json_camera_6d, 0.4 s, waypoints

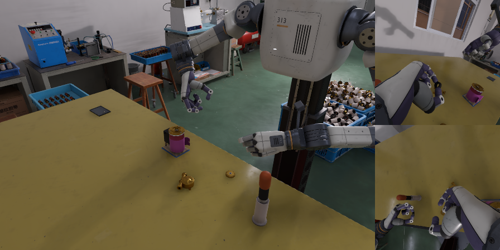R 68 -69 914, 80 60 -8, -61 79 -6, 17, tips 17 24 107, 17 69 108, 6 44 74, -10 40 66, -21 39 59. L 190 54 886, -58 15 80, 81 -3 59, 5, tips 17 -33 106, 18 -62 107, 6 -45 65, -10 -42 57, -21 -41 52. Base. Camera 712, -2 -86 -50
{"right": {"position": [0.068, -0.069, 0.914], "rotation": [-0.023, -0.095, -0.995, -0.606, 0.793, -0.062], "gripper": 0.017, "thumb": [0.017, 0.024, 0.107], "index": [0.017, 0.069, 0.108], "middle": [0.006, 0.044, 0.074], "ring": [-0.010, 0.040, 0.066], "little": [-0.021, 0.039, 0.059]}, "left": {"position": [0.190, 0.054, 0.886], "rotation": [-0.112, -0.989, 0.099, 0.810, -0.033, 0.585], "gripper": 0.005, "thumb": [0.017, -0.033, 0.106], "index": [0.018, -0.062, 0.107], "middle": [0.006, -0.045, 0.065], "ring": [-0.010, -0.042, 0.057], "little": [-0.021, -0.041, 0.052]}, "base": [0.000, 0.000, 0.000]}

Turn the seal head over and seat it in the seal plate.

{"right": {"position": [0.094, -0.061, 0.887], "rotation": [-0.371, -0.061, -0.927, -0.469, 0.873, 0.130], "gripper": 0.017, "thumb": [0.017, 0.024, 0.107], "index": [0.017, 0.069, 0.108], "middle": [0.006, 0.044, 0.074], "ring": [-0.010, 0.040, 0.066], "little": [-0.021, 0.039, 0.059]}, "left": {"position": [0.168, 0.007, 0.856], "rotation": [0.061, -0.991, -0.117, 0.749, -0.032, 0.661], "gripper": 0.000, "thumb": [0.018, -0.036, 0.105], "index": [0.018, -0.059, 0.106], "middle": [0.006, -0.045, 0.065], "ring": [-0.010, -0.041, 0.058], "little": [-0.021, -0.041, 0.052]}, "base": [0.000, 0.000, 0.000]}
